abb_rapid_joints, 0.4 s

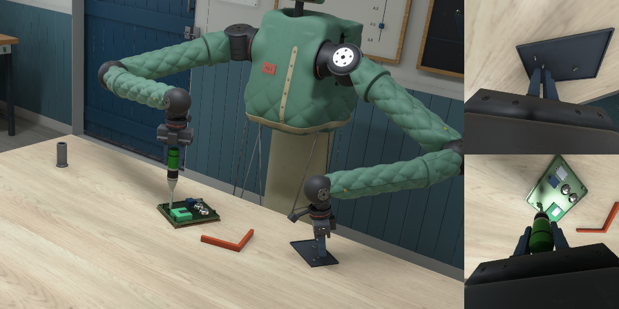R joints 72 34 -79 109 76 -95 46, 708 -44 195, 1 0 -100, -46 89 0, 36. L joints 34 67 -53 112 62 -93 162, 605 479 30, -11 17 -98, -85 -53 0, 7. Torso joints 716. Base. Camera 2083 1066 898, -79 -51 -35, -57 82 9
T_ROB_R: MoveAbsJ [72.2,33.9,-78.9,109.2,76.0,-95.1,45.7], vmax, fine, tool0;
T_ROB_R: g_MoveTo 36.2;
T_ROB_L: MoveAbsJ [34.0,67.4,-53.2,112.5,62.0,-93.3,162.1], vmax, fine, tool0;
T_ROB_L: g_MoveTo 7.4;
Set_torso [715.9];
Set_base [0.0,0.0,0.0];

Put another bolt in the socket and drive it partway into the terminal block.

T_ROB_R: MoveAbsJ [72.0,33.9,-78.9,109.1,75.8,-94.9,45.7], vmax, fine, tool0;
T_ROB_R: g_MoveTo 26.1;
T_ROB_L: g_MoveTo 8.4;
Set_base [0.0,-0.1,0.0];
